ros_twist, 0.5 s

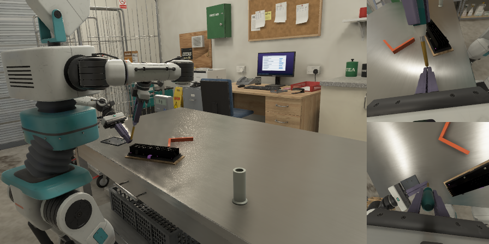R 447 30 163, 0 41 -91, -54 -77 -34, 30. L 449 99 37, -1 -74 -68, -100 0 0, 2. Base. Camera -490 -983 472, 77 59 -25, 59 -80 -6

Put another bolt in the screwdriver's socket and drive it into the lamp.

right_twist: {linear: {x: -0.001, y: 0.003, z: -0.003}, angular: {x: -0.01, y: -0.08, z: 0.16}}
right_gripper: {position: 0.000}
left_twist: {linear: {x: 0.000, y: 0.000, z: 0.000}, angular: {x: 0.00, y: 0.00, z: 0.00}}
left_gripper: {position: 0.000}
cmd_vel: {linear: {x: 0.000, y: 0.000}, angular: {z: 0.000}}
